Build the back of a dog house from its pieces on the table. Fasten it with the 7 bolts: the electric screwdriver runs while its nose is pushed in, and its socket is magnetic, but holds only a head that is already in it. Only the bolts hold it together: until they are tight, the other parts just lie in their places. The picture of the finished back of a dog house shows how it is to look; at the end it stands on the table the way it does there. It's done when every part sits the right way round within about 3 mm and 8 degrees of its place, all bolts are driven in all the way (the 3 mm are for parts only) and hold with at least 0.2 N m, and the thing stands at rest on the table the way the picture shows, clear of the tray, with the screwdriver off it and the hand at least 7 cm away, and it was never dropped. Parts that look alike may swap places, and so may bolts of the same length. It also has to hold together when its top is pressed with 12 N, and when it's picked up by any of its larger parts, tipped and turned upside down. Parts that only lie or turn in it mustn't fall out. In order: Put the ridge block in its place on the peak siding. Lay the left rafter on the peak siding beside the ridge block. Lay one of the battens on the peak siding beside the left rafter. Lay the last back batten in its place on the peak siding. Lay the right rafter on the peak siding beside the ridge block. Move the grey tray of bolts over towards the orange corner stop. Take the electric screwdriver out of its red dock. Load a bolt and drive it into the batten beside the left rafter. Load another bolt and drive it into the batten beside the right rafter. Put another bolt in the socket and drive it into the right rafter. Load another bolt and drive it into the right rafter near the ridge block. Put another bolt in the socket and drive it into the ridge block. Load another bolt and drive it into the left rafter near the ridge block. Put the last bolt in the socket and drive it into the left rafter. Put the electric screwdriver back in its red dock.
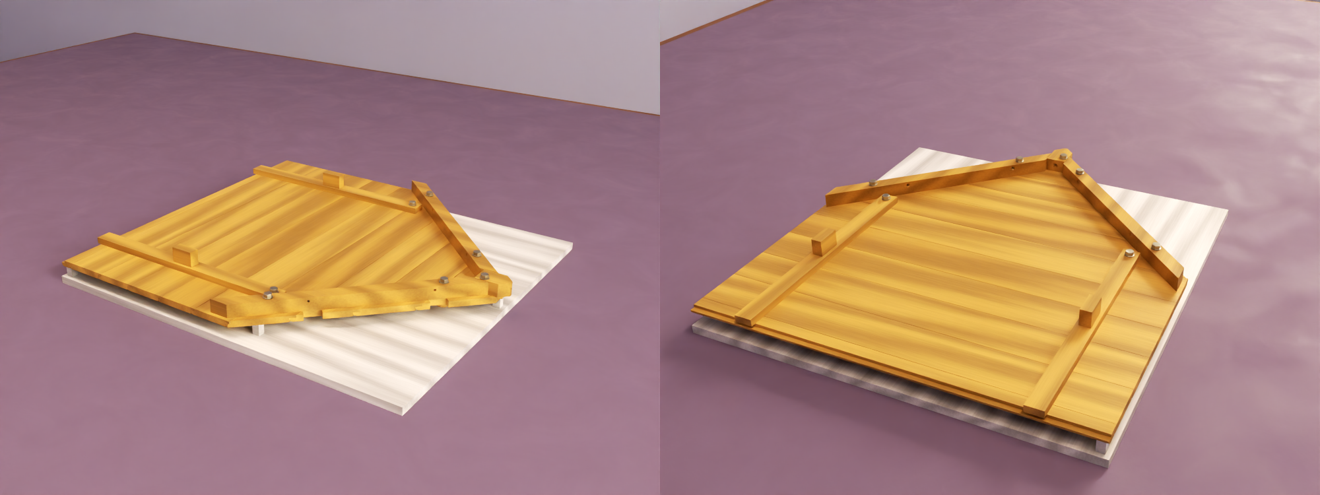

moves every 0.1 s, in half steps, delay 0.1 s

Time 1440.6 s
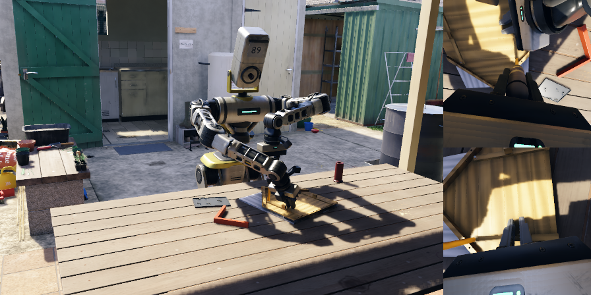C514 R571658634538582543575500433011e490590643 L550629647500600500408500460032e605563692

hold
L502510499
hold
hold
hold
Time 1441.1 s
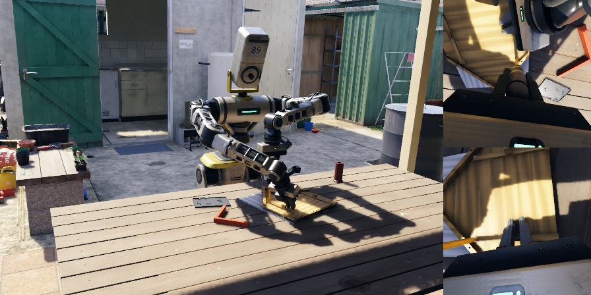C514 R571658634538582543575500433011e490590643 L550629647500600500408500460032e605563692

hold
hold
hold
hold
L500510500
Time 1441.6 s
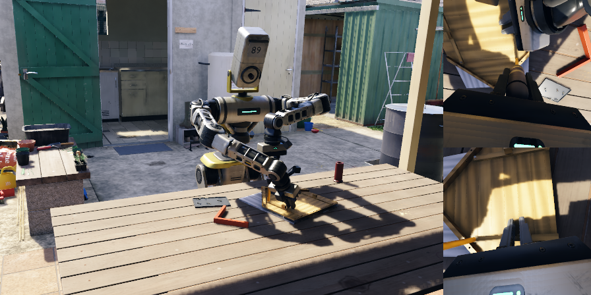C514 R571658634538582543575500433011e490590643 L550629647500600500408500460032e605563692

hold
hold
L503510500
hold
hold
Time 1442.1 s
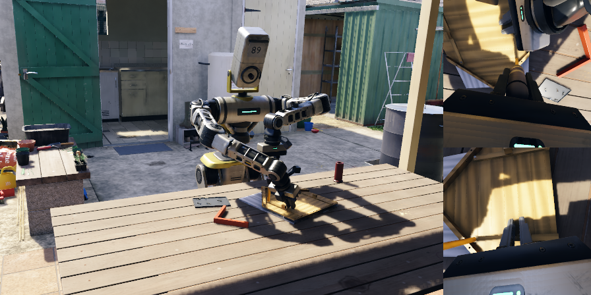C514 R571658634538582543575500433011e490590643 L550629647500600500408500460032e605563692

L500510500
hold
hold
hold
L500510500
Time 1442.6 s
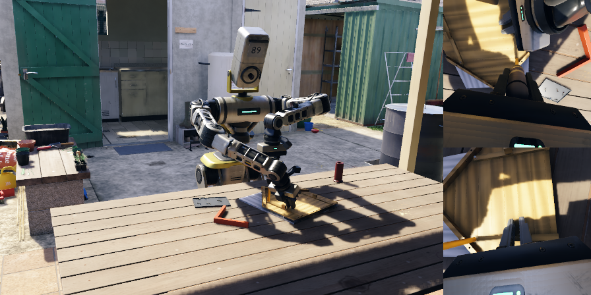C514 R571658634538582543575500433011e490590643 L550630647500600500408500460032e605564692

hold
hold
hold
hold
L500510500
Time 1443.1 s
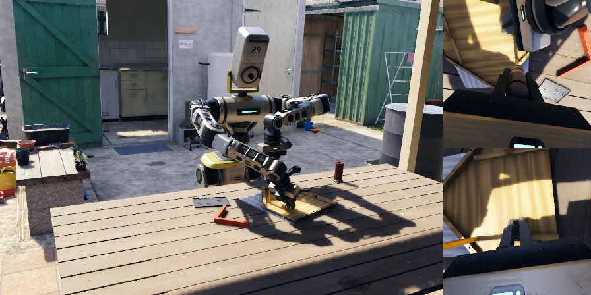C514 R571658634538582543575500433011e490590643 L550630647500600500409500459032e605564692

hold
hold
L502510499
hold
hold
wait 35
